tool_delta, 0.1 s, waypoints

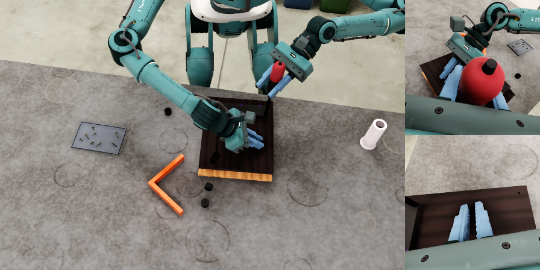R 164 999 618, 73 68 4, 6 -1 -100, 11. L 176 861 702, -67 48 -56, -64 -1 77, 34. Base. Camera 1830, 0 84 54, 100 0 0

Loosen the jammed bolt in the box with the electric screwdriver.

R496499503500499500500 L495503503500501503476 B500500500
